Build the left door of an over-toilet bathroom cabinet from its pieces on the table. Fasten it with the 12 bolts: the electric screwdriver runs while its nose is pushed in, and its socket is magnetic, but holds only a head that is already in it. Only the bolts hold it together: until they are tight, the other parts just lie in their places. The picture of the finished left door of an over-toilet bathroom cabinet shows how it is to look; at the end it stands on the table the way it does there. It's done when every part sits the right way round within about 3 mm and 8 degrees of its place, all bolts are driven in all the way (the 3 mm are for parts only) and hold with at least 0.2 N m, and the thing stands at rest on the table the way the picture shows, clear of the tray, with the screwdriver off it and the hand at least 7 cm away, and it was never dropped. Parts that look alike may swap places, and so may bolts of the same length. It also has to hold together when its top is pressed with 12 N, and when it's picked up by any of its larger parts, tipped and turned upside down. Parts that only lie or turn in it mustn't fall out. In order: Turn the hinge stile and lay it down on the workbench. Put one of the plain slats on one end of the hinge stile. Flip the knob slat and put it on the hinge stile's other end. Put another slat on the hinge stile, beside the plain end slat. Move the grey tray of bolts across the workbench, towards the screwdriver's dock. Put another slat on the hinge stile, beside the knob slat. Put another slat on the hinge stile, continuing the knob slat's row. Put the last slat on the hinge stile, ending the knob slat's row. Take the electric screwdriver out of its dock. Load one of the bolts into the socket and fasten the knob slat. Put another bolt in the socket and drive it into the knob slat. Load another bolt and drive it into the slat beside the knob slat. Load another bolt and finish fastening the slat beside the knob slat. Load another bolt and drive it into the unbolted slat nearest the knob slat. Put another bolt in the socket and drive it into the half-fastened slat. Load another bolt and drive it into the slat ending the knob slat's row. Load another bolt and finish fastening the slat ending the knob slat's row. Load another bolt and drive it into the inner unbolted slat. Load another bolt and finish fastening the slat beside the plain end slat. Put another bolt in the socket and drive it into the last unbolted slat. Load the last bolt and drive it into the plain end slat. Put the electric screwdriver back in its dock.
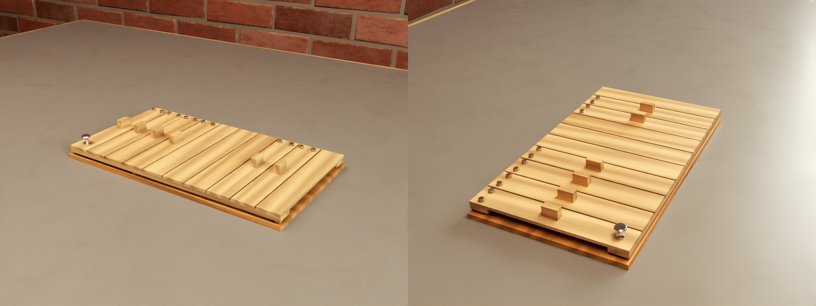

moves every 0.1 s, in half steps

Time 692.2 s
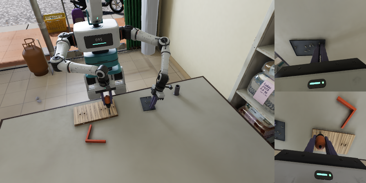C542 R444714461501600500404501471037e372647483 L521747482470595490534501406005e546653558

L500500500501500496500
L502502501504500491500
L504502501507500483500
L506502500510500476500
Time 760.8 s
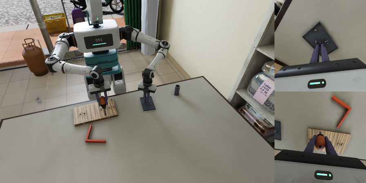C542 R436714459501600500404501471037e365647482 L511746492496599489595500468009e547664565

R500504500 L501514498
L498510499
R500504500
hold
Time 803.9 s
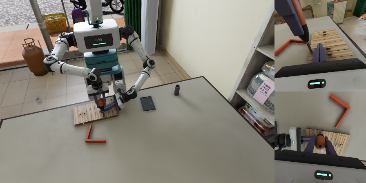C542 R433717457501600499404500471037e362647482 L426740467413540472470499595002e519693549

hold
hold
hold
hold
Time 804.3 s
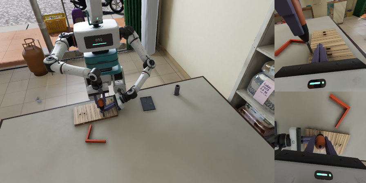C542 R433717457501600499404500471037e362647482 L426740467413540472470499595002e519693549

hold
hold
hold
hold
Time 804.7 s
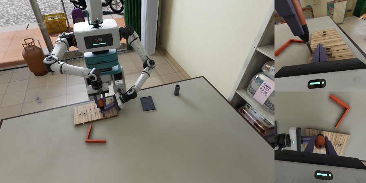C542 R433717457501600499404500471037e362647482 L426740467413540472470499595002e519693549

L501504498
L503506499
L500508500
L500508500
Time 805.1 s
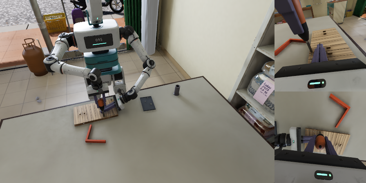C542 R433718457501600499404500471037e362647482 L427741467412540472470499595002e519694550

L500506500
hold
hold
R498508499
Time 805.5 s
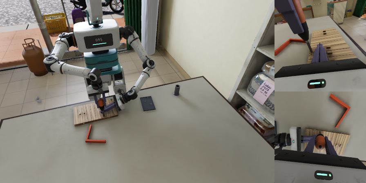C542 R433718458501600499404501471037e362647482 L427741467412539472470499595002e518694550

hold
hold
hold
hold
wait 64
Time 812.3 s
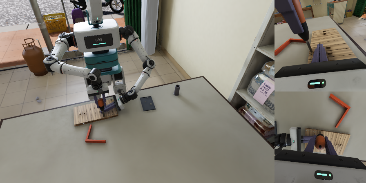C542 R433718457501600500404501471037e362647482 L427741467412539472470499595002e518694550

R500506500
R500500500
R498494499
R497488501
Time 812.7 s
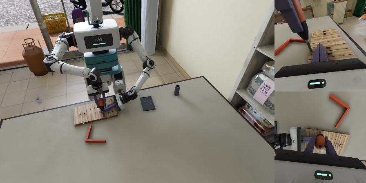C542 R433717457501600500404501471037e362647482 L427741467412539472470499595002e518694550

R499480502
R500462500
R502448501
R505440504500498500500 L502502501
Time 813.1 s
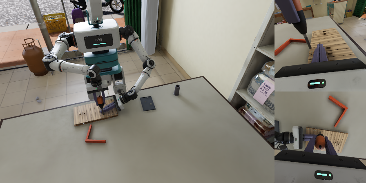C542 R433710458501600500404500471037e362644482 L426741467412539472470499595002e518694550

R514436514500492500500 L502496501
R524442527500484500500 L511488504499498502500
R534454544500478500500 L529480509498492506500
R540468550500474500500 L552482516496484511500
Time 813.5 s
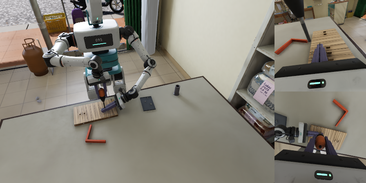C542 R438698463501600500408501461037e365638483 L430739468413538470467499594002e522694553

R541476549500474500500 L570486524491478516500
R535484537500480500500 L573488523491478516500
R523490524500490500500 L560488517494482515500
R510494513 L537490510496488509500
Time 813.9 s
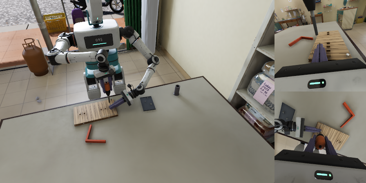C542 R445695471500600500415500448037e371636483 L443737472415528456454500589002e529697570

R504496506 L514492503
L503494499
hold
hold
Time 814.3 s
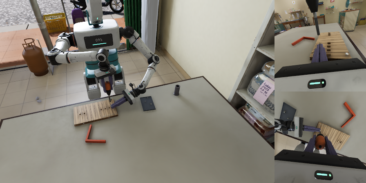C542 R446694472501600500415501448037e372636484 L446735473416525453451500587002e529697572

L499500502499500502500
R500498500
hold
hold
R500498500500498500500
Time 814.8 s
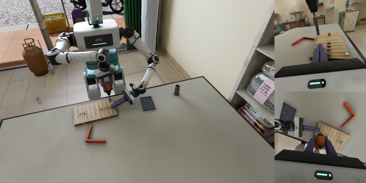C542 R446694472501600500415501448037e372636484 L446735473416525452451500587002e529698572

hold
hold
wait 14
R500504500
R500514500
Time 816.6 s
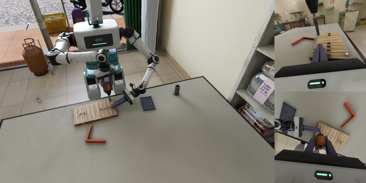C542 R446695472501600500415501447037e372636484 L446735473416525452451500587002e529698572

R500526500
R502536501
R502534501
R502524501
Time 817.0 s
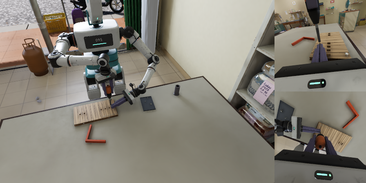C542 R446703472501600500415500447037e372640483 L446735473416525452451500587002e529698572

R500512500
R500506500
hold
hold
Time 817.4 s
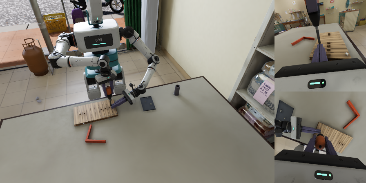C542 R446704472501600500415501447037e372641483 L446735473416525452451500587002e529698572

R500500500 L500496500500500500500
Le504492495
hold
hold
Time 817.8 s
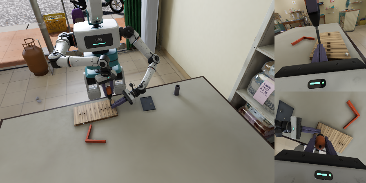C542 R446704472501600500415501447037e372641483 L446735473416525452451499587002e530697572

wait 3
R498500499
R496500499
hold
R501502498500502500500
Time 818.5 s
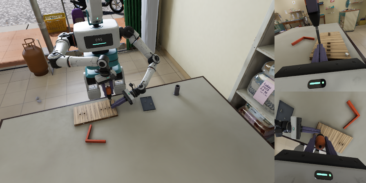C542 R446704472501600500415501447037e371641483 L446735473416525452451499587002e530697571

R503502499500514500500
R504502501497528501500
R500502504497532501500
R499500504498534499500
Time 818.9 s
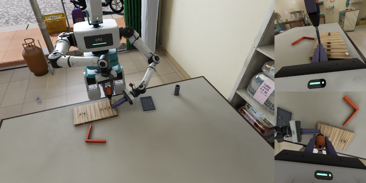C542 R446704472500600499407500462037e372640483 L446735473416525453451500587002e530696571

R497500501501534498500
R497500501501534498500
R498500499500534500500
R501498498502534501500
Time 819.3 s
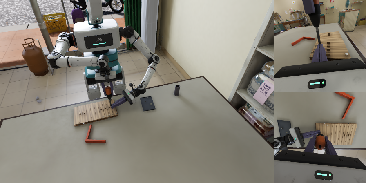C542 R445704472501600499401501485037e371641483 L446735473416525453451499587001e530697571

R501500498502534501500
R503500499500534500500
R504500501498534499500
R504498501500534500500
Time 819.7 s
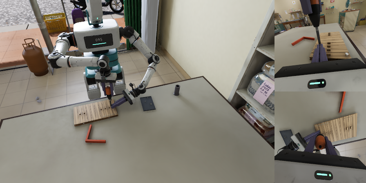C542 R446704472501600499401501514037e371641483 L446735473416525452451499587002e530697571

R501498503500534500500
R499500502501534498500
R497500501501534498500
R498498499500534500500
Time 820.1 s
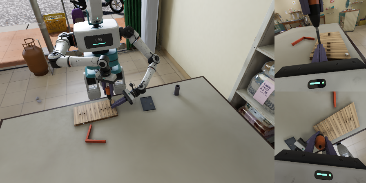C542 R445704472500600499408501540037e371640483 L446735473416525453451499587001e530697572

R500498500500534500500
R500498500500532500500
R500498500500520500500
hold
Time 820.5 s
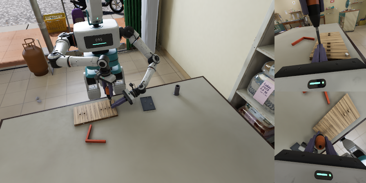C542 R445704472500600499419500559037e371640483 L446735473416525453451499587001e530697571

hold
hold
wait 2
R500498500500492500500
R500498500500472500500
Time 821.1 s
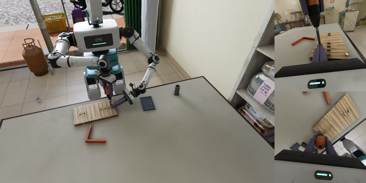C542 R445704472500600499418500557037e371640483 L446735473416525452451499587001e530697572

R500498500500456500500
R500496500500446500500
R500498500500440500500 L500500500
R502498501500438500500
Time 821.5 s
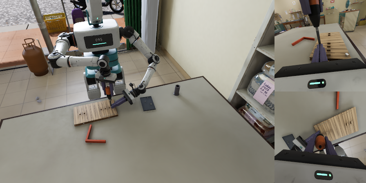C542 R446704472500600499402501521037e371641483 L446735473416525452451499587001e530697572

R502498501500450500500
R502498501500476500500
hold
R499498502501500498500
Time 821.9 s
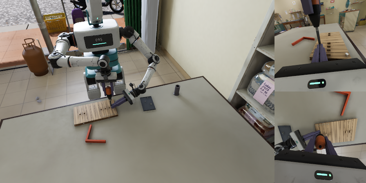C542 R446704472500600499400500498037e372641483 L446735473416525452451499587002e530697572

hold
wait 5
L500500500500500500514
L500500500500500500508
hold
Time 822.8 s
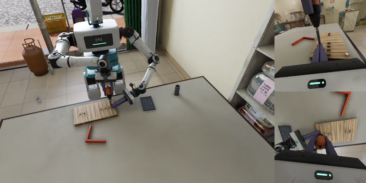C542 R446704472501600499400501498037e371641483 L446735473416525453451499587002e530697572

hold
hold
hold
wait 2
L500500500
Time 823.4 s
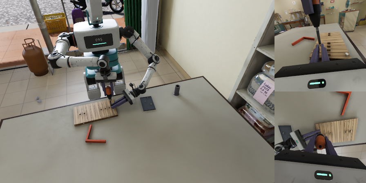C542 R446704472501600500400501498037e371641483 L446735473416525452451499587009e530697572

L504500501
L509500506
R499496497500498500500 L520498510498502495500
R496496494 L529496514492504488500
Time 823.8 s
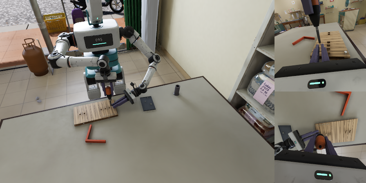C542 R446704472501600500400501498037e371641483 L449735475416527453452502587009e531696573

R483498484500492500500 L543496517483508474500
R468504472500486500500 L552498521473516459500
R454510458500480500500 L559500519468524446500
R444516445499474502500 L561502520462530438500
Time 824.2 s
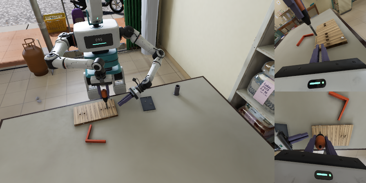C542 R438706465501600500401501485037e366642482 L461735479422545456470535589009e539687575

R445518448499474502500 L562502518461536435500
R454520458500480500500 L562502518464540434500
R470518473498488499500 L560500517466546435500
R484516487498494499500 L558500517469550436500
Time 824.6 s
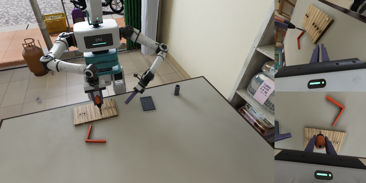C542 R429710457501600500404501472037e358644482 L474735483438569463523561575009e546675575

R495510496499496502500 L558502517474554440500
R501504498 L560502517478558442500
R502500501500500500500 L557502519482562443500
L555502520485566445500
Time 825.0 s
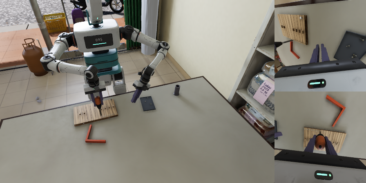C542 R429712456501600500404501471037e358645482 L487735487458587474577549542009e547669572

L554504521491568447500
L553506523497570449500
L551506524501570455500
L549508524504568458500
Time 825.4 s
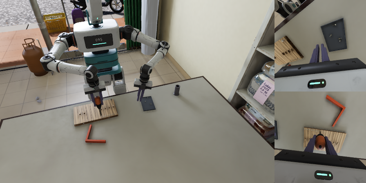C542 R429712456501600500404501471037e358645482 L499736492482598488598517492009e547665566

L547514523505558465500
L542518519506544474500e499488487
L531518514504528484500
L520518510503512493500
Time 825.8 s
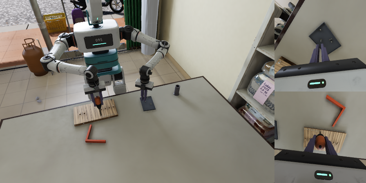C542 R429712456501600500404501471037e358645482 L507740495497600494593501464009e546663563

L510514506501504496500
L503508503
hold
hold
L500500500
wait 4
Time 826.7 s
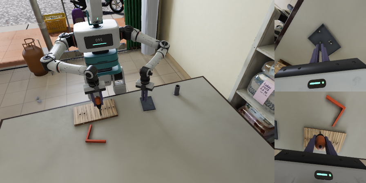C542 R429712456501600500404501471037e358645482 L508742496498600494593500463009e546663563

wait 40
R500500500 L500502500
R500502500 L500504500497500501500
R498504499 L500510500495500502500
R498506499 L501516498492500503500
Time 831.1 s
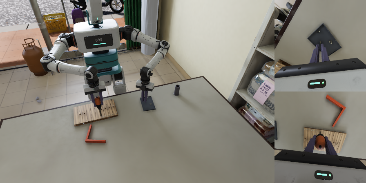C542 R429713456501600500404501471037e358645482 L508743496496600492593500463009e547664565

R498508499 L501520498492502503500
R500508500 L500520500495502502500
R500506500 L500514500497500501500
L500510500
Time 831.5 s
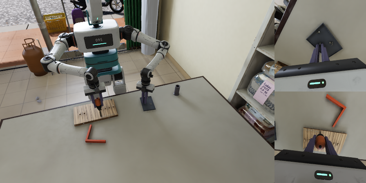C542 R429715456501600500404501471037e358646482 L508747496495599489593500462009e547665567

R500500500 L500506500
hold
hold
L499500502500500500503
L499500502500500500503
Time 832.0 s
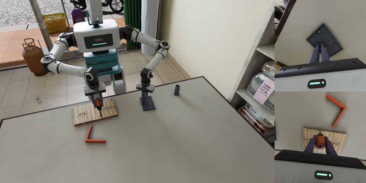C542 R429715456501600500404501471037e358647482 L508747496495599489593500463009e547665567

L500500500500500500503
L500500500500500500503
L500500500500500500503
L500500500500500500495
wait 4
